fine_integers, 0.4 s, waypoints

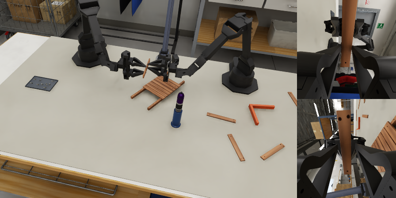R 301 -60 166, -1 100 0, -1 0 -100, 36. L 269 -38 167, 0 -100 0, 1 0 100, 20. Camera 1261 138 887, -72 -12 -69, -21 98 4
30144,-6047,16597,-15749,-19,100,3552,26946,-3807,16734,15741,142,-92,1952

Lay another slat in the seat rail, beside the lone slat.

30084,-9525,16978,-16141,313,182,3552,27019,-3143,16380,16002,-543,-164,1494
